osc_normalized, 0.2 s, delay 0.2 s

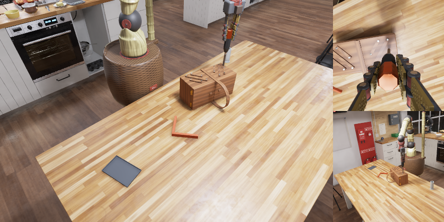R 488 307 1106, -2 0 -100, 35 94 -1, 32. Base. Camera 1090 -684 1587, -55 49 -67, 68 73 -2

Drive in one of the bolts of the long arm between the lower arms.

[0.000, 0.000, 0.000, 0.000, 0.000, 0.000, 1.00, 0.000, 0.000, 0.000]
